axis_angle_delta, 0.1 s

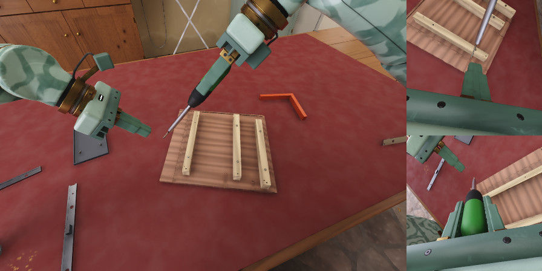R 502 -56 1013, 0 60 -80, 85 -42 -31, 30. L 497 87 908, -1 -68 -73, -99 -7 8, 0. Base. Head -8 50. Camera 217 -10 1206, 64 -9 -77, -13 -99 0

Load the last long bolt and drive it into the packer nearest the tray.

right position: 3.0 0.4 0.5; rotation: -0.79 0.31 -0.53 11.2; gripper: 2.0
left position: 1.3 -0.8 -0.5; rotation: 0.06 0.79 0.61 12.0
base: 0.0 0.0 0.0
head: 0.1 0.0
